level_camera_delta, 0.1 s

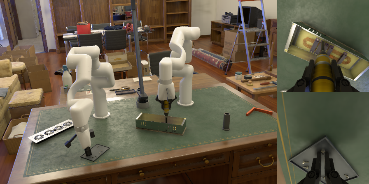R -321 827 1275, 10 99 4, -38 0 93, 6. L 139 678 1517, 0 100 -1, -99 0 -12, 32. Camera 856, -2 36 93, 100 5 0

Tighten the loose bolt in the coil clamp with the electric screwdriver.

R500503501500500500494 L500499500501497500468
